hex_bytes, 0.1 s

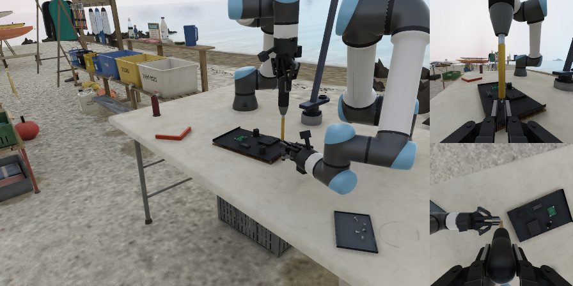R 217 271 1049, 0 100 0, -39 0 92, 36. L 228 493 1023, -39 0 92, 92 0 39, 11. Camera 590, -2 41 91, 100 6 0

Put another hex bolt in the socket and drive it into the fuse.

80E81E7DE800800800C217FE7FF770800795812DF0
